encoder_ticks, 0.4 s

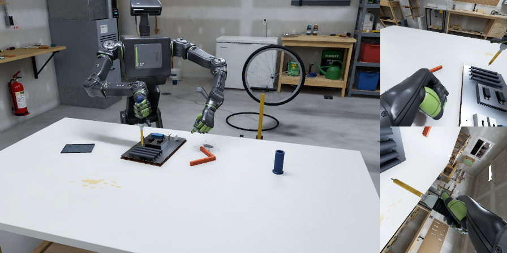R joints 60 25 -64 80 -10 -62 -7, 713 -206 987, 62 -74 -26, 76 65 -5, 0, tips 65 96 78, 21 30 71, 5 29 61, -11 28 56, -27 37 70. L joints 75 30 -96 58 119 -31 14, 639 99 856, -17 -62 -77, -98 15 10, 0, tips 21 -44 80, 17 -47 124, 6 -44 74, -10 -40 66, -22 -38 60. Torso joints 424. Base. Camera 2082 -423 1476, -88 31 -36, 33 94 0
2725,2333,1321,2961,1929,1342,1964,0,65,96,78,21,30,71,5,29,61,-11,28,56,-27,37,70,2897,2393,961,2713,3397,1701,2202,0,21,-44,80,17,-47,124,6,-44,74,-10,-40,66,-22,-38,60,424,0,0,2048

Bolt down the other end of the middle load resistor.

2723,2342,1324,2967,1935,1346,1965,0,64,96,80,21,30,69,5,31,59,-11,29,53,-27,39,68,2903,2389,951,2718,3390,1706,2216,0,22,-44,80,17,-47,124,6,-43,75,-10,-40,65,-22,-38,60,424,10,36,2099
